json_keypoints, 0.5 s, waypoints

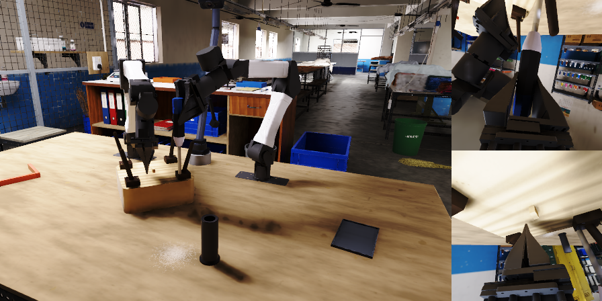R 382 15 857, 39 25 -88, -53 85 0, 0. L 361 124 1024, 79 -45 -43, 50 86 3, 34. Camera 1135 604 1220, -88 -37 -30, -39 92 2
{"right": {"points": [334.4, -15.1, 963.4, 387.0, 6.1, 857.2, 376.4, 23.1, 857.2]}, "left": {"points": [266.9, 177.6, 1076.0, 374.7, 147.4, 1025.1, 347.6, 101.0, 1023.7]}}

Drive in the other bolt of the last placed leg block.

{"right": {"points": [334.2, -15.1, 963.6, 386.9, 6.2, 857.4, 376.3, 23.2, 857.5]}, "left": {"points": [267.0, 177.5, 1076.1, 372.2, 143.0, 1024.9, 350.2, 105.2, 1023.8]}}
